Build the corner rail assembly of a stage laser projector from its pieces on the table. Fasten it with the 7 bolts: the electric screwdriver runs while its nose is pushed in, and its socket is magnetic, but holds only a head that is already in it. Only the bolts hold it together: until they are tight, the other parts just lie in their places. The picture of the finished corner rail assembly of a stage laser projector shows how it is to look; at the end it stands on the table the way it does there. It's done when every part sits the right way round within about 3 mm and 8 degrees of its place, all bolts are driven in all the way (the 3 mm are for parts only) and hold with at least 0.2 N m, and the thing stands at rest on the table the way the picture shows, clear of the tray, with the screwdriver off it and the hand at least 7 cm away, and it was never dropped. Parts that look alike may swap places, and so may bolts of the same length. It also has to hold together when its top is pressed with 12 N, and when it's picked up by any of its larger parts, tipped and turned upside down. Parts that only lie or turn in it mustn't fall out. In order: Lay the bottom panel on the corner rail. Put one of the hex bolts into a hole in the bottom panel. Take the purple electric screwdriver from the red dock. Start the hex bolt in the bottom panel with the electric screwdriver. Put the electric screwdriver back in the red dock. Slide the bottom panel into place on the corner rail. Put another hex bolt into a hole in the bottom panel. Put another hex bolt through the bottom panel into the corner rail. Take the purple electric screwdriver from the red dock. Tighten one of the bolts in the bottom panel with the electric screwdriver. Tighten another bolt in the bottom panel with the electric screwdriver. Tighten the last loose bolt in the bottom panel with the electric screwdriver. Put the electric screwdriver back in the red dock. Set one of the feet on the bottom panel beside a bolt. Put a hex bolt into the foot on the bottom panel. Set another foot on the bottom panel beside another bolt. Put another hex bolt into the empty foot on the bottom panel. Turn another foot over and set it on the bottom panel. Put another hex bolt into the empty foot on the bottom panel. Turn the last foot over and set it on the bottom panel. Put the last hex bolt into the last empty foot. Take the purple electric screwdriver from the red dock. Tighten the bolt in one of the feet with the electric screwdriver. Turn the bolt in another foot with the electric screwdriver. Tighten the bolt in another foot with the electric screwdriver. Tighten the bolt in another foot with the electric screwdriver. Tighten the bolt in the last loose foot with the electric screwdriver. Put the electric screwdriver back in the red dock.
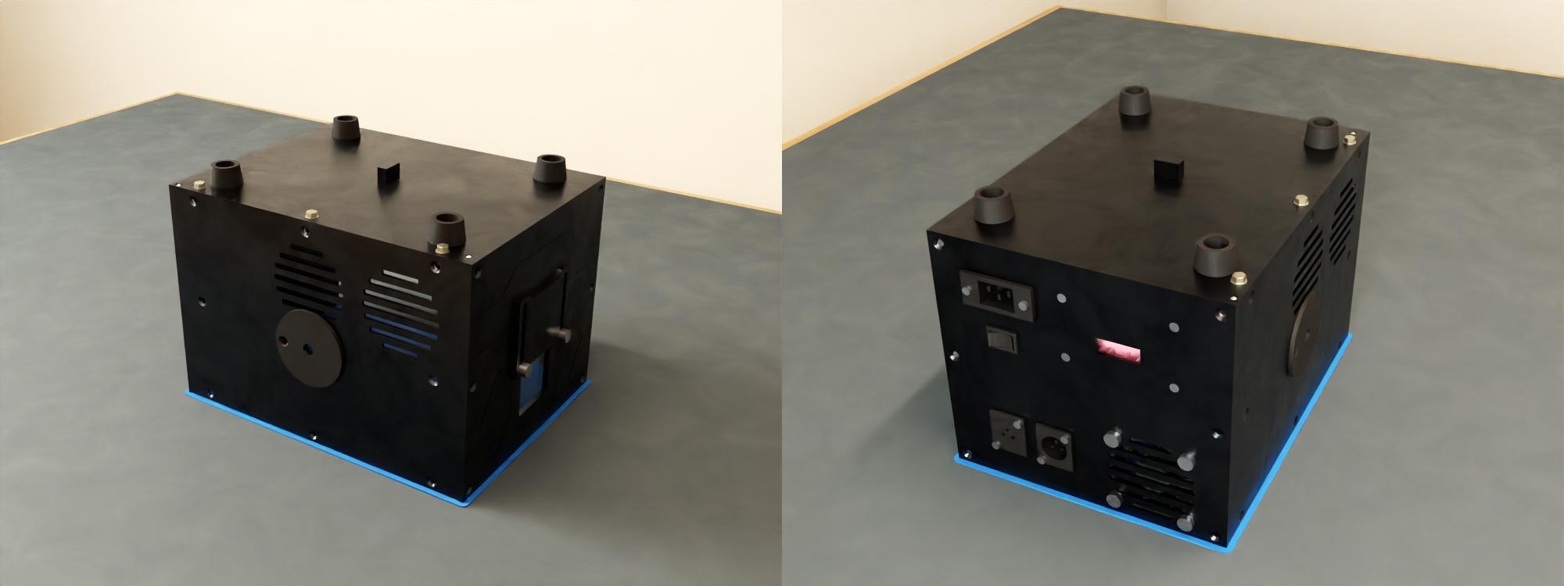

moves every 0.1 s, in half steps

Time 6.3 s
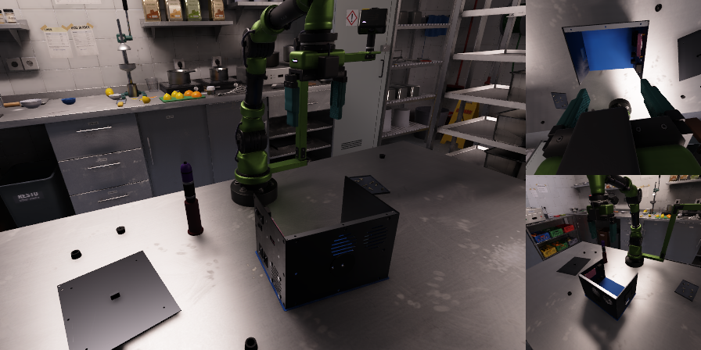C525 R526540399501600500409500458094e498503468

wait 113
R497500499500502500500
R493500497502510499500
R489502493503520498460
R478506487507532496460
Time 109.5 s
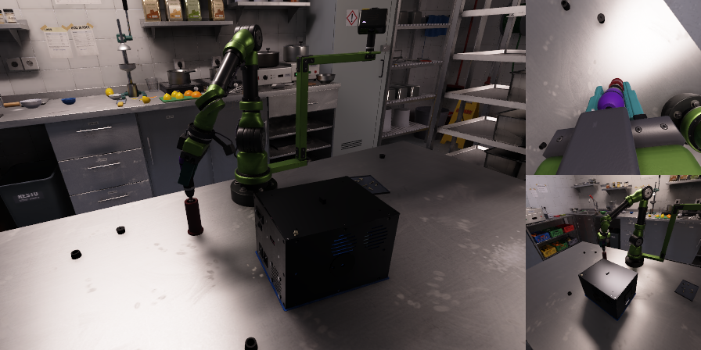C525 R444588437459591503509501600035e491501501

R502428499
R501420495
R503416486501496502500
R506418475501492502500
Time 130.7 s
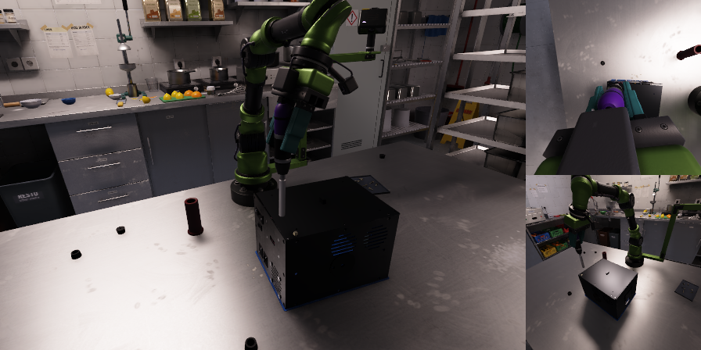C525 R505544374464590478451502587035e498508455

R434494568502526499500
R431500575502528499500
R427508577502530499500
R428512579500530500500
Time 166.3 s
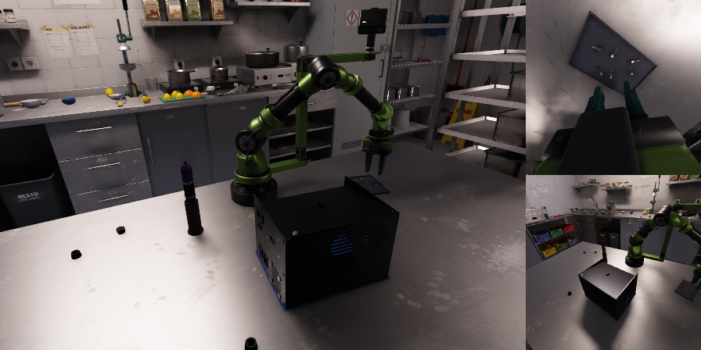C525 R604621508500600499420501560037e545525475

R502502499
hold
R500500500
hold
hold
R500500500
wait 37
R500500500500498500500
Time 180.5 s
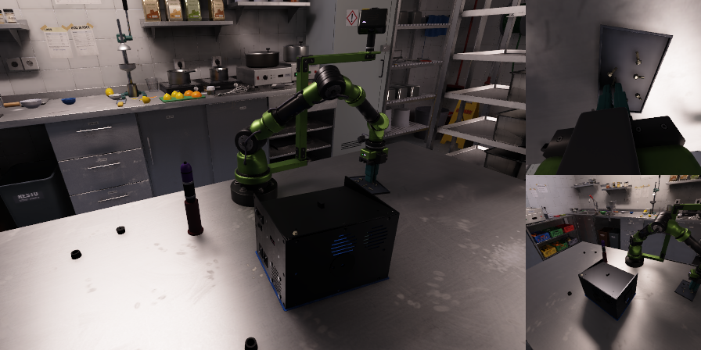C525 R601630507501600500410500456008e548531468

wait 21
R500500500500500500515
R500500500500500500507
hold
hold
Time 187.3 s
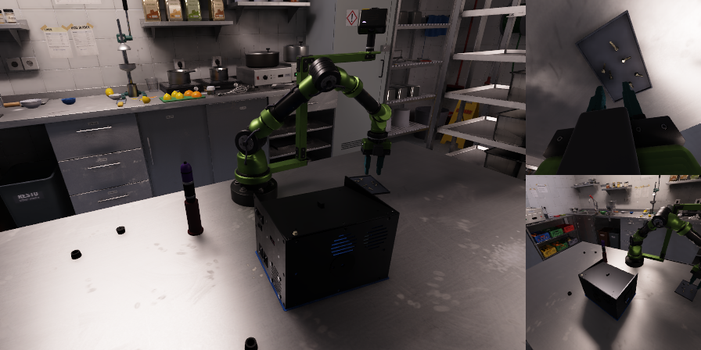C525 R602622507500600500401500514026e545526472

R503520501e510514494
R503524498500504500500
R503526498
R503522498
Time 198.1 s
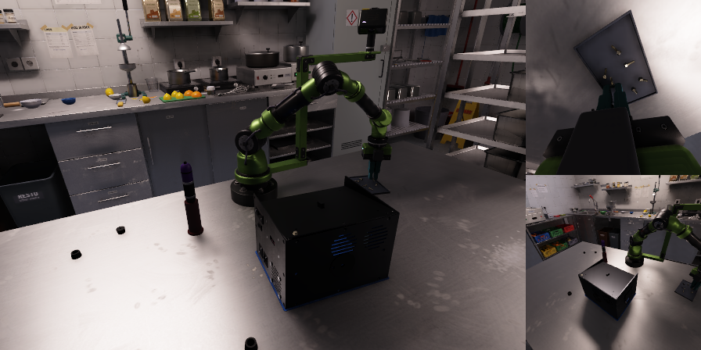C525 R603625506500600499401500515008e546528471

R497432460491480505500
R494426443486474508500
R490426429484468512500e471474494
R488430418483464515500
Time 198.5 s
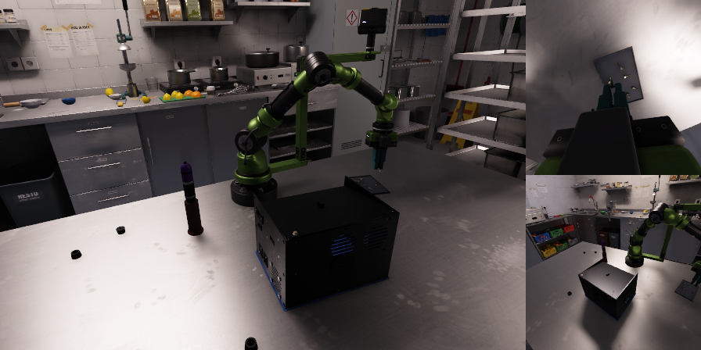C525 R602610495496599490400496497008e540521471

R483434414483460518500
R481440411483458522500
R481446406483458526500
R477452404484460528500
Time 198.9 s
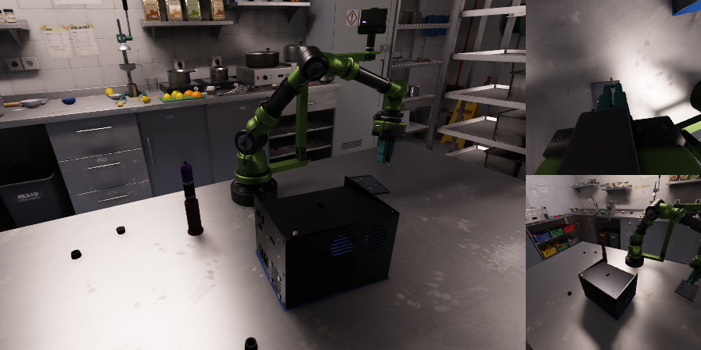C525 R599598478488597477406482472008e535518470

R474456403488460531500
R471462403490460534500
R468464405492462537500
R465466404495464538500
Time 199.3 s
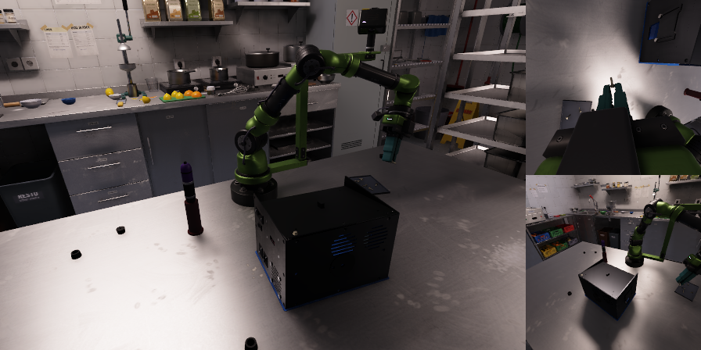C525 R592588455473589463427456448008e533517469

R461468405499466540500
R457472407501466544500
R456474408504468545500
R452476410506472545500
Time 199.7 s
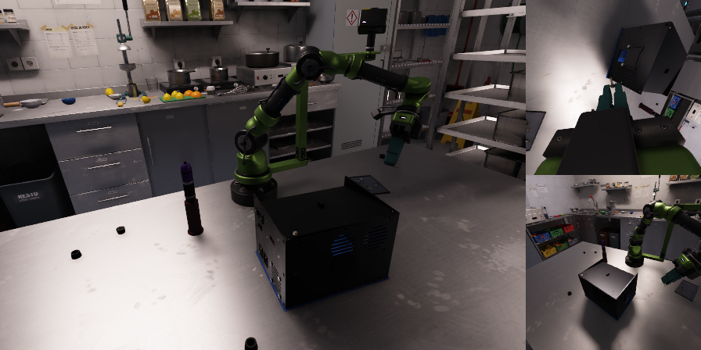C525 R585583438460580455454440435008e533517468

R449478409509474546500e505510481
R446480411514476546500
R444480412516480546500
R441482414519482547500
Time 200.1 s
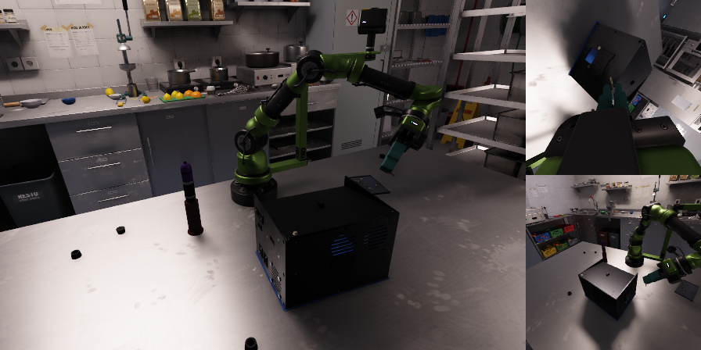C525 R573577416441566452492437423008e534520464

R439486415523484545500
R436488417524488544500
R434490418529490543500
R433492421530492542500
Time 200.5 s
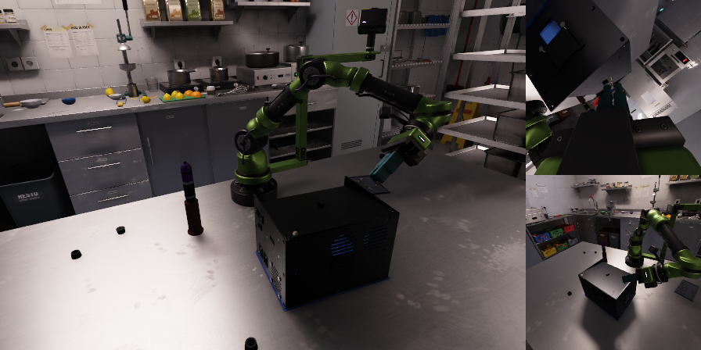C525 R560575398426552457518453414008e537524459

R431496425531494540500
R430502430532496537500
R431508437532498534500e498530459
R438510444531500528500
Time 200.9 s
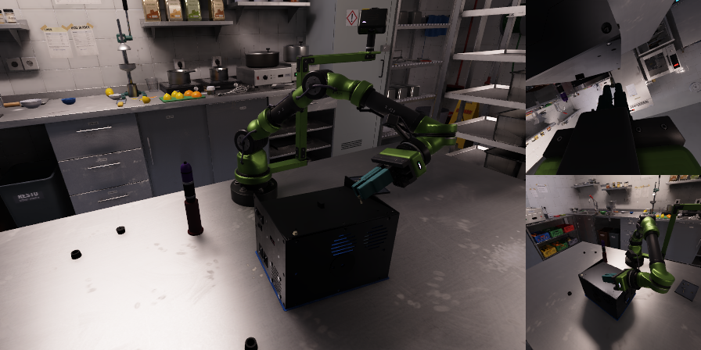C525 R545575382415539465529481406008e538531451

R450512456525500522500
R464512468518500515500
R479510480512500509500
R488508488506500506500
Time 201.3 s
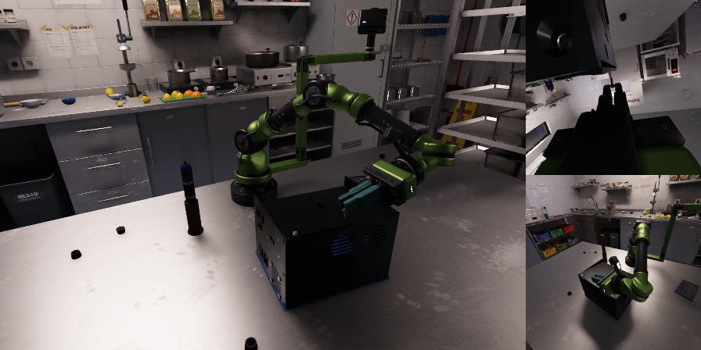C525 R537577375410533471530497405008e538536446

R494504494502500503500
R498502497
hold
hold
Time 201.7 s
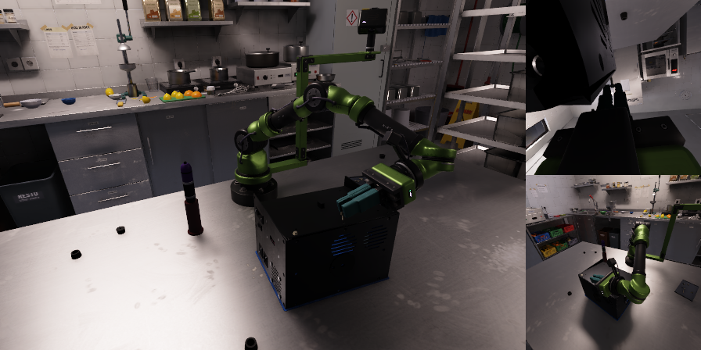C525 R536578374410531471530500405008e538536445

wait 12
R500502500
R500504500
R500508500
R502510499
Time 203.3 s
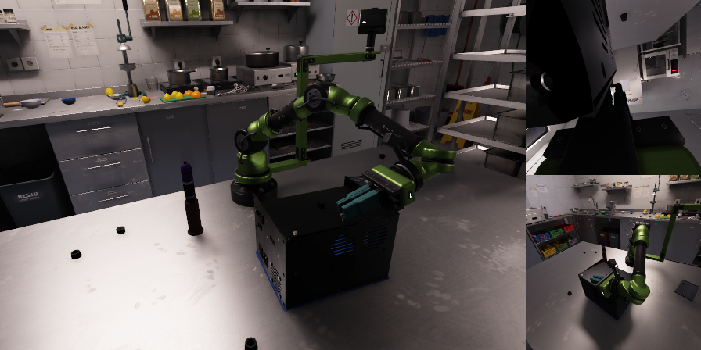C525 R536579374409531471530500405008e538537445

R502510499
R502508499
R500506500
R501506502
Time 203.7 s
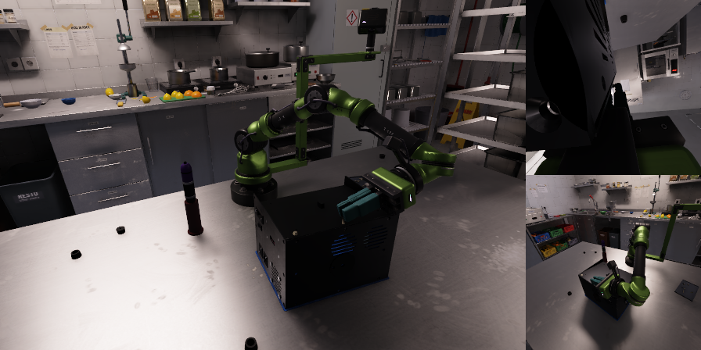C525 R536580374409531471530499405008e539538445

R501508502
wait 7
R501506502
R501504502
R504504502
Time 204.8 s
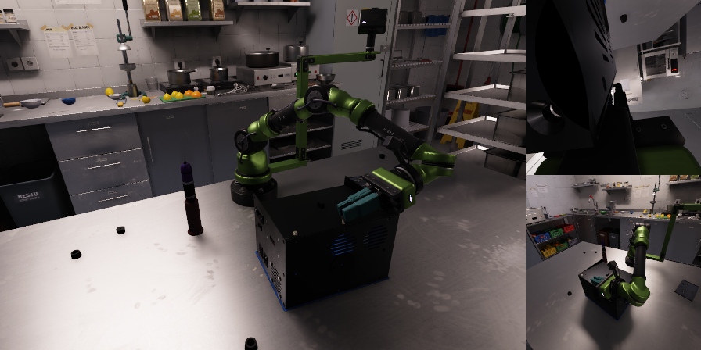C525 R536580374409531471530499405008e539538445

hold
R503502501
hold
hold
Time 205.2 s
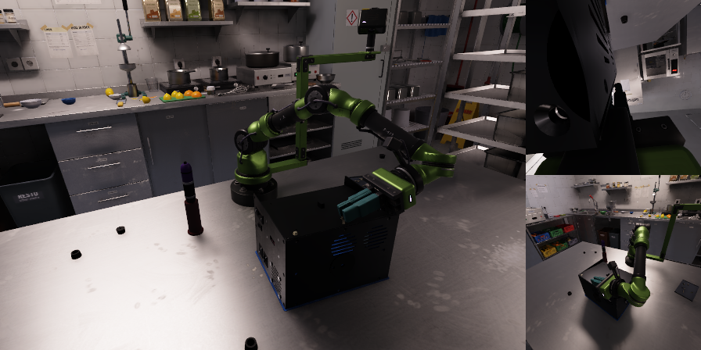C525 R536581374409531471530500405008e539538445

hold
hold
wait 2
R500500500
hold
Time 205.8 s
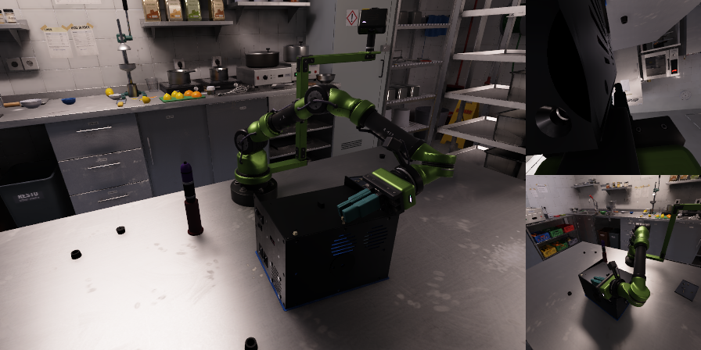C525 R536581374409531471530500405008e539538445

R500502500
R500504500
R500506500
hold
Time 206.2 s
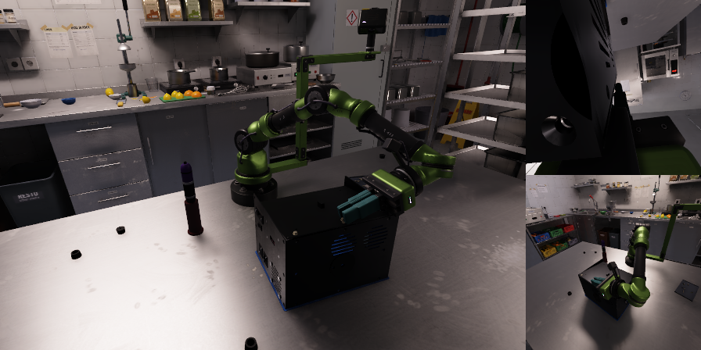C525 R536582374410531471530500405008e539538445

R500502500
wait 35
R500500500500500500514
R500500500500500500508
hold
hold
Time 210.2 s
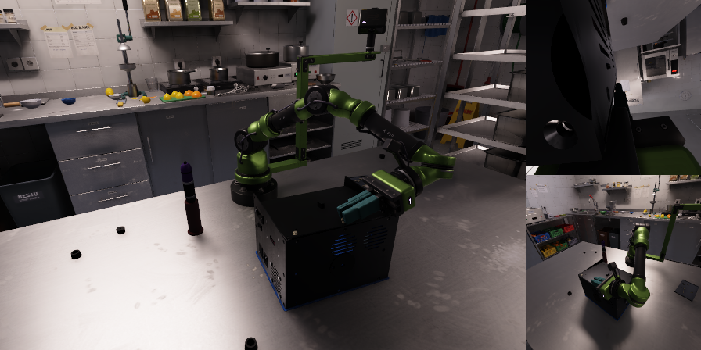C525 R536582374409531471530500405008e539538445

hold
hold
hold
hold
hold
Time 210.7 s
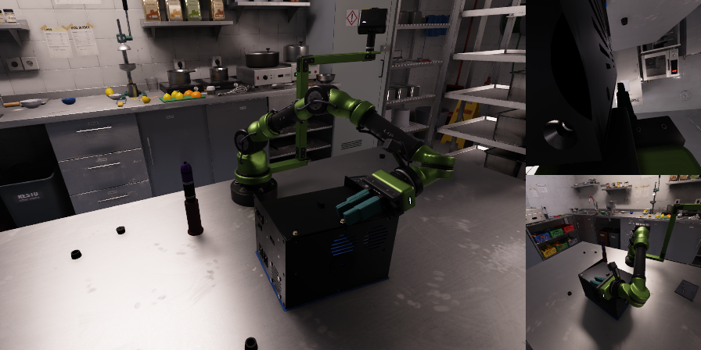C525 R536582374409531471530500405016e539538445

R503494501
R508488505499500498500
R513482513499502494500
R517480525495504489522
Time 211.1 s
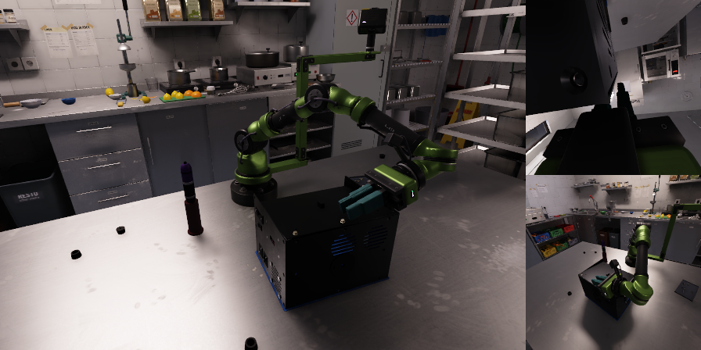C525 R538579376410534472529498404016e539537446

R523480538489508478500
R531484551486512469500
R537488564481516460500
R540494574477520455500
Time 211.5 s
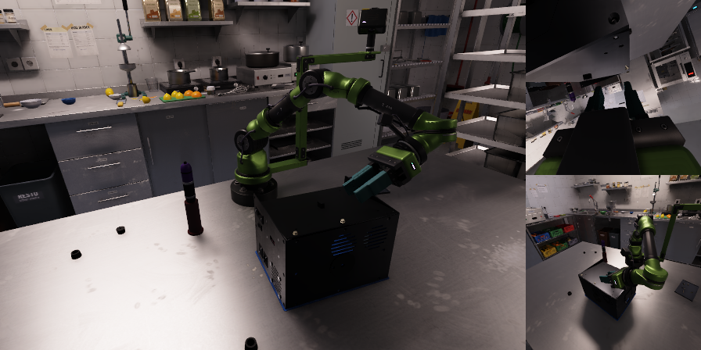C525 R545576388418552475518481404038e536529451

R542498577478526452500e460450522
R544502581478528452500
R546504584479530454500
R549508585480534456500
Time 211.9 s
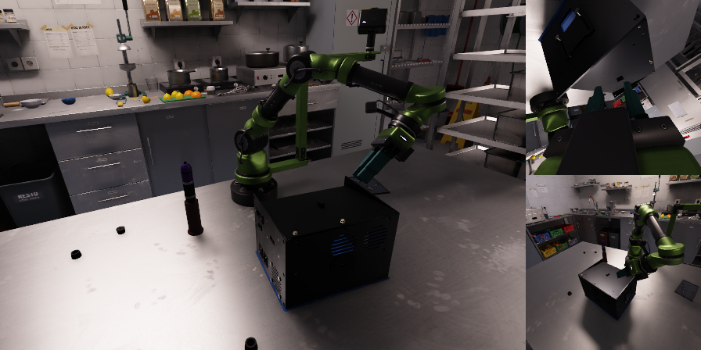C525 R553576403433572479493466406038e528519456

R549510585483536457500
R549512585484538458500
R551512588486540462500
R551514588487542463500
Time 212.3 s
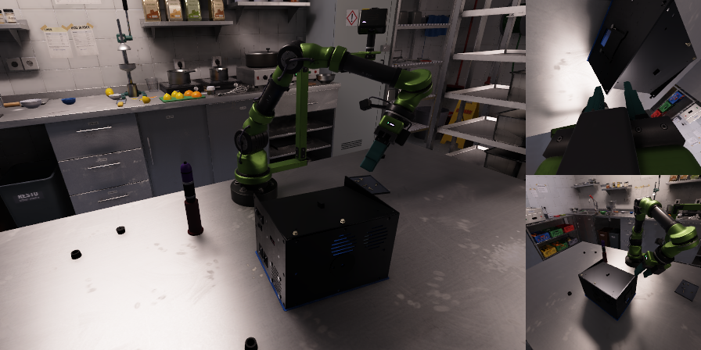C525 R564578422453587485457463418038e522513462

R552516590488544465500
R551518591490546468500
R552520593493546469500
R551520591494546471500
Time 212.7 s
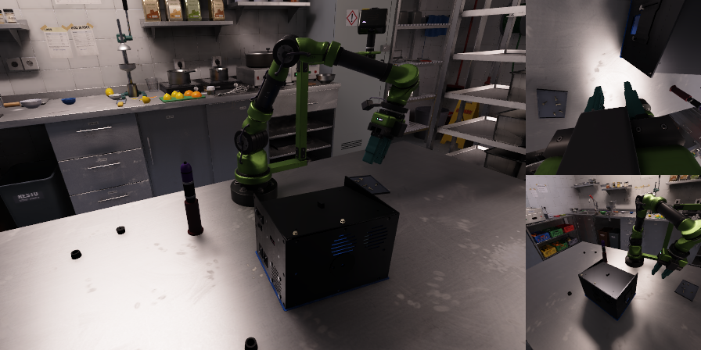C525 R574582441471595491426472439038e519509467

R549524592494548475500
R549528592495548477500
R549532592496548479500
R548534590497550480500
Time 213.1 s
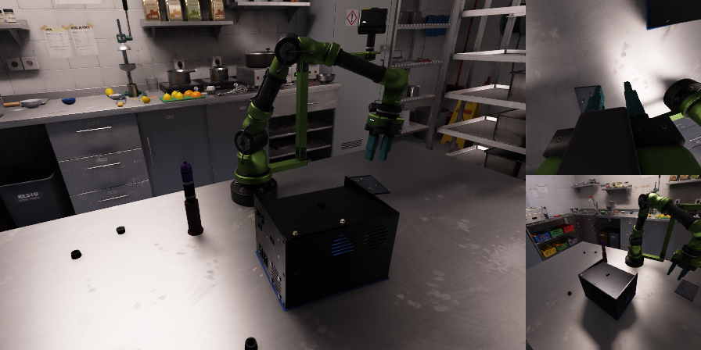C525 R586589464487599495404486474038e519508472

R548538590499550482500e520506509
R547542589501550486500
R545548585502550487500
R544552583500548488500
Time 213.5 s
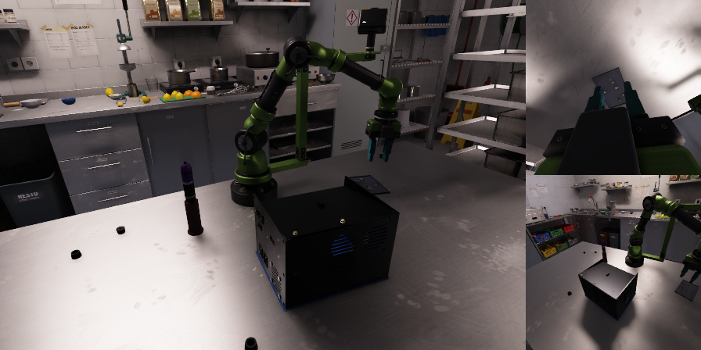C525 R595598482496600499401496510038e525510475

R542558577499546491500
R539564572500544493500
R533566562501540495500
R527564549501534497500
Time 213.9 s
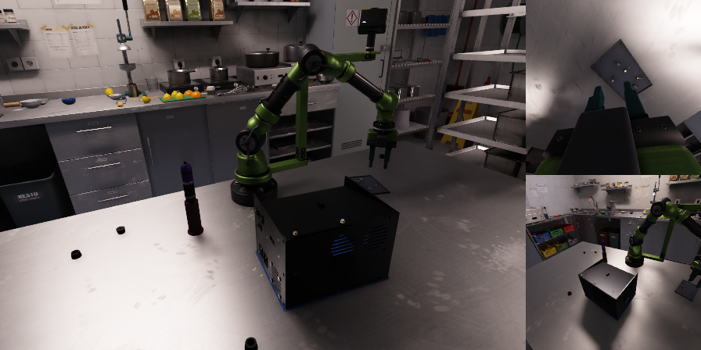C525 R603612497500600500408500539038e536516480

R519556535501526497500
R515544524501518497500
R508530514
R504520507500504500500
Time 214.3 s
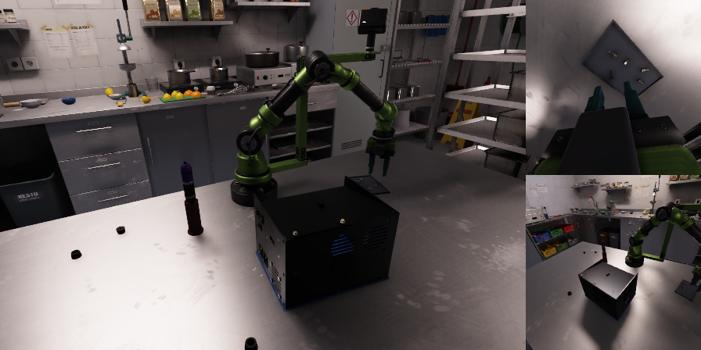C525 R605620502501600500413501549038e542521483

R502512503
hold
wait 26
R500500500500500500477
R502502499
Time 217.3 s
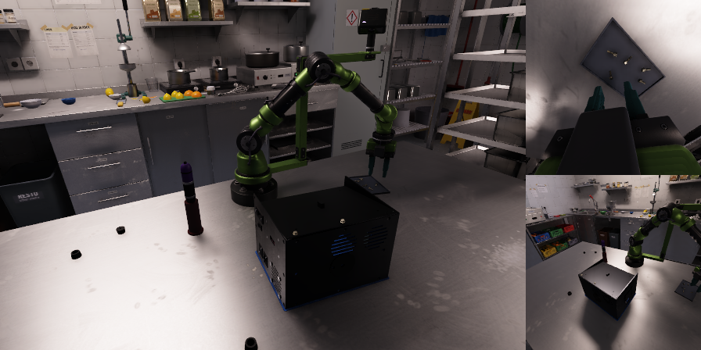C525 R605621502500600500413500549038e543522483

R502504499
R500506500
hold
R502508499500502500500
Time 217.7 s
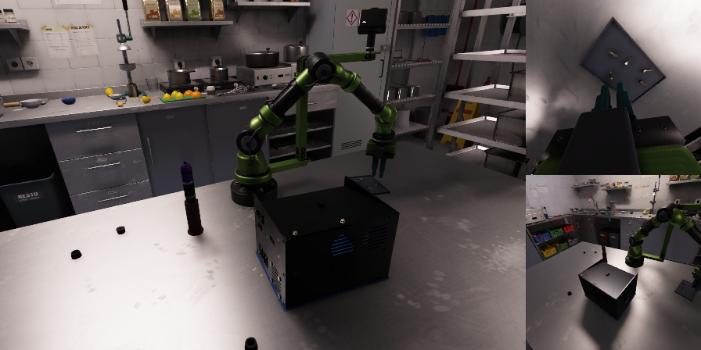C525 R605622502500600500413500550015e543522483

R503518498e508510490
R503524498500504500500
R502526499e512514488
R503520501
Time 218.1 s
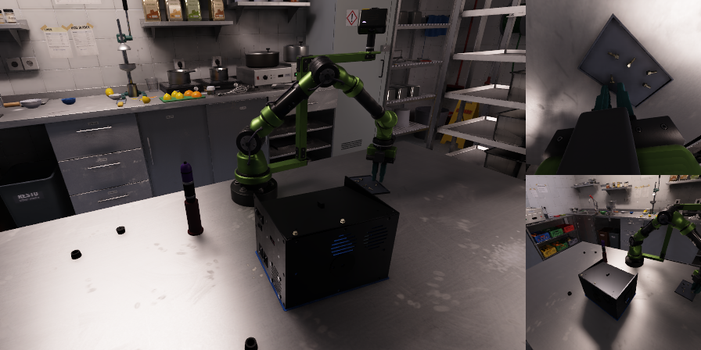C525 R606627502500600500414500552015e546525481

R500518500
R500514500
R500510500
R500506500
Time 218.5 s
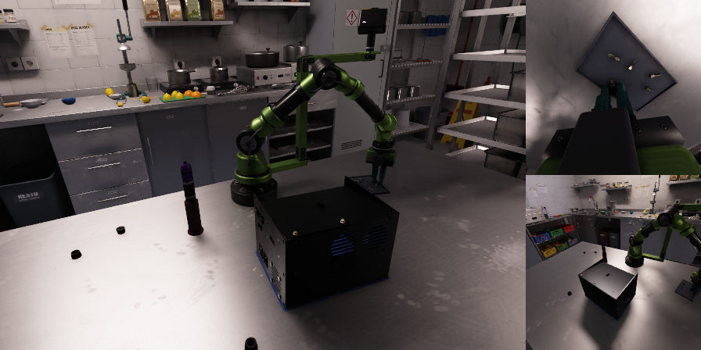C525 R606630502500600500414500552015e547526481

R500504500
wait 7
R500502500
R500500500500500500485
hold
hold
hold
hold
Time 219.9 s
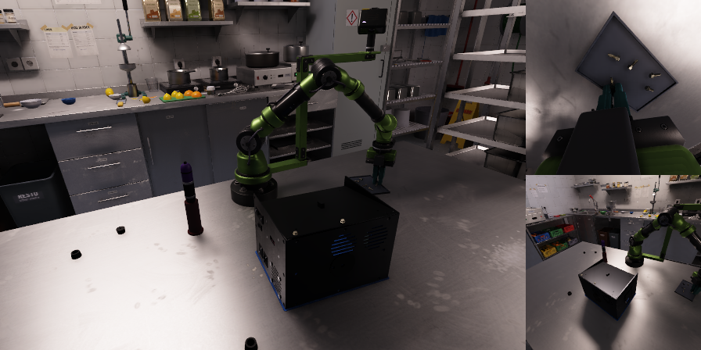C525 R606630502501600500414501552009e547526481

hold
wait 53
R500496500
R499488498
R498480492498496501500
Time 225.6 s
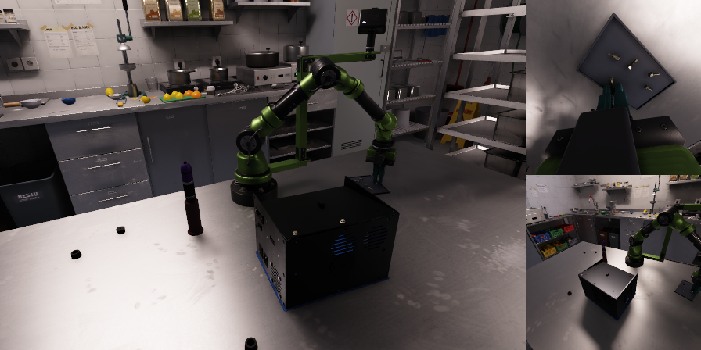C525 R606628502500600500414501551008e547526481

R494472483498490504500
R490464471494482506500
R483458457492472510500
R477456446490462515500
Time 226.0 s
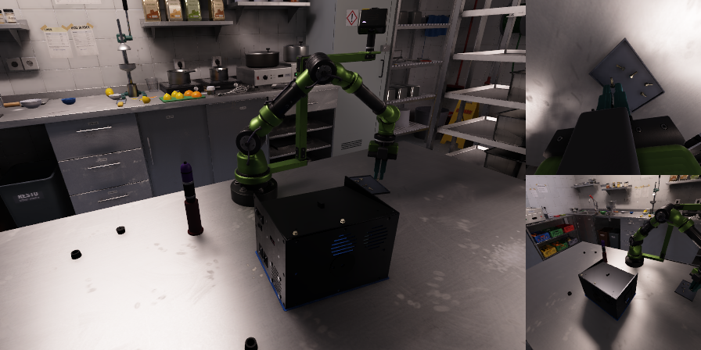C525 R603620494496600495407498537008e543522480

R473458437489456521500
R472458431487450522500
R471460426488448523500
R470462424491448527500
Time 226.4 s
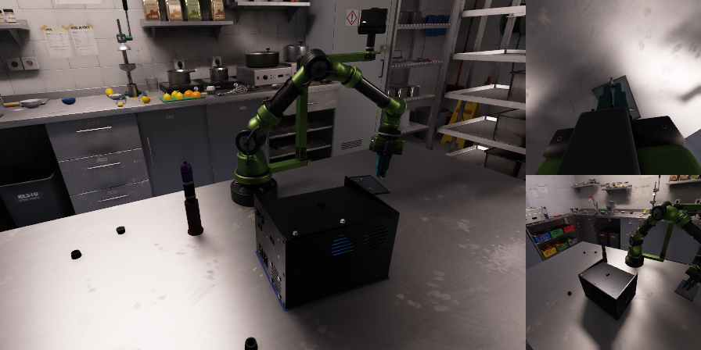C525 R598612480484597482401484502008e540520477

R469464423492450529500
R468466421493450530500
R469466423495450531500
R471464422496450533500
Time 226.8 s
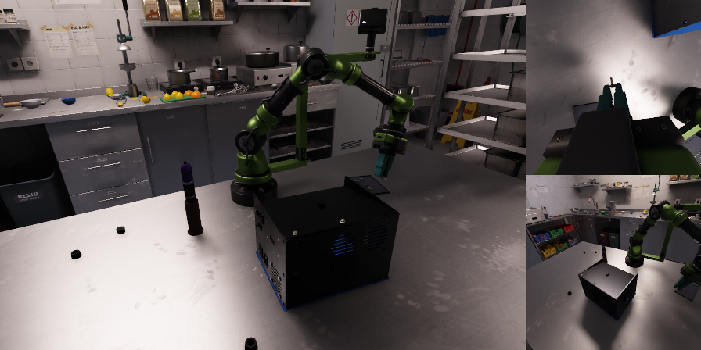C525 R591604463472591470413463468008e538518475

R471466422497452534500
R471468422500454538500
R469468423501454539500
R469468423502456538500
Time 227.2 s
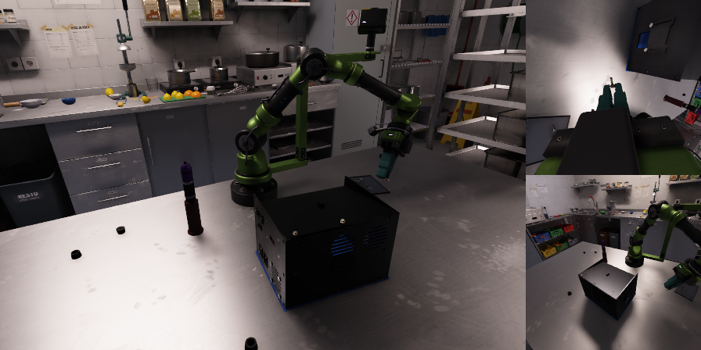C525 R585597446461582458441443443008e537518473

R471468422503458540500
R470470420505458544500
R469470423508460544500
R469470423508462544500
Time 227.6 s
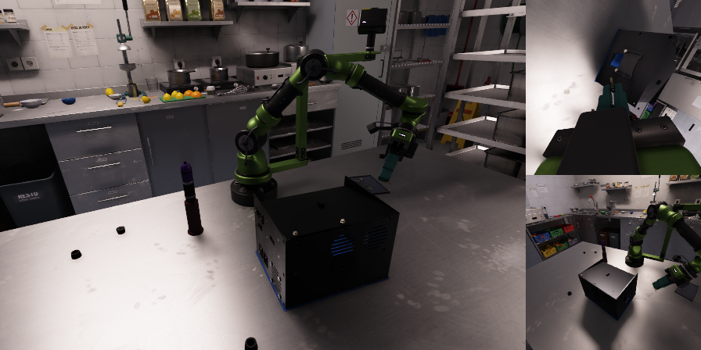C525 R579590429451570448480433428008e537519472

R470470424509464546500
R470472424510464548500
R471472426510466548500e502508485
R471474426511468549500
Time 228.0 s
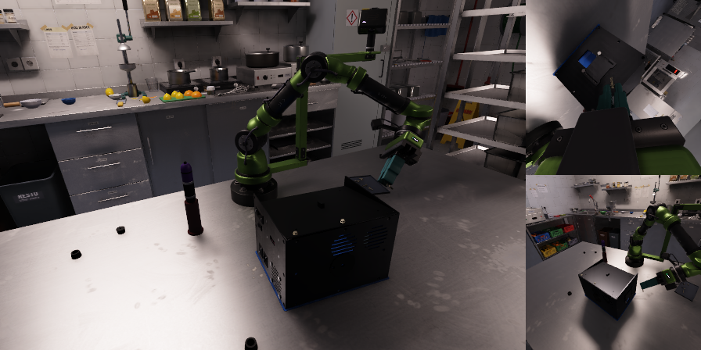C525 R573584413444556439522439424008e538520469

R471474426514472550500
R474476427515474552500
R473480428515476552500
R474482429515478552500
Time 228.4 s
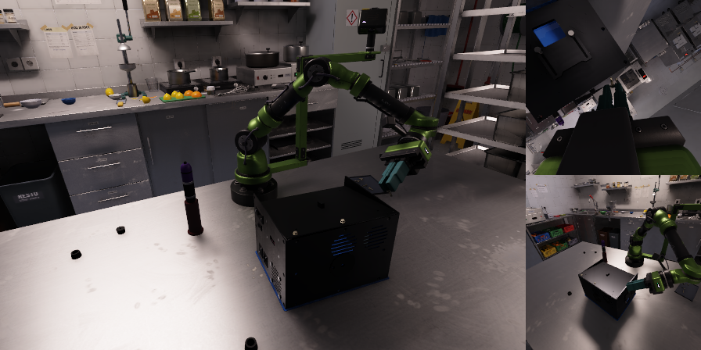C525 R567580397437540433555461426008e540523466

R476484433515480552500
R480488440514482550500
R483494449513486544500
R486498462512490535500
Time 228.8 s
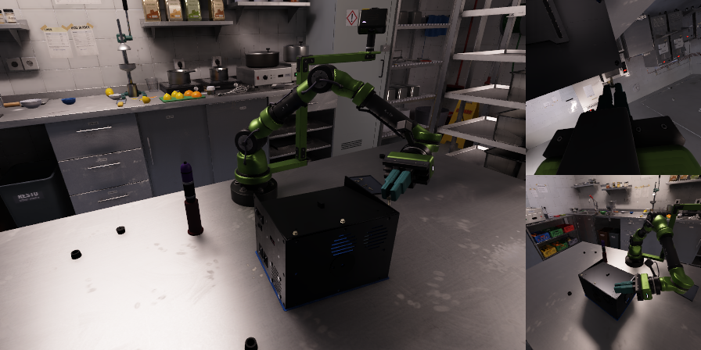C525 R563578385434524429572491431008e543527463

R491500473507494524500
R494500483504496514500
hold
R499502498
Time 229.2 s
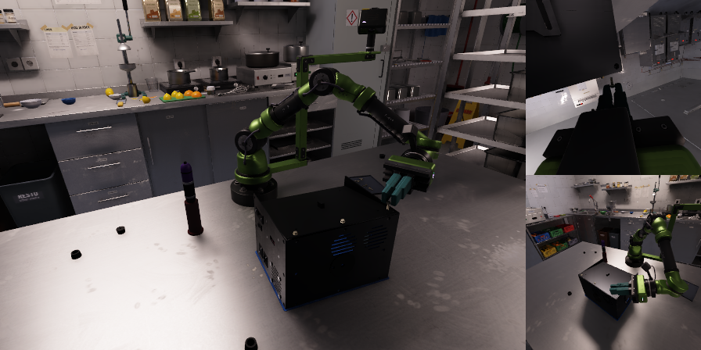C525 R562578382434520428574499432008e544529462

R500500500500500500500
R500500500
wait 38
R500502500
R500504500
R500506500
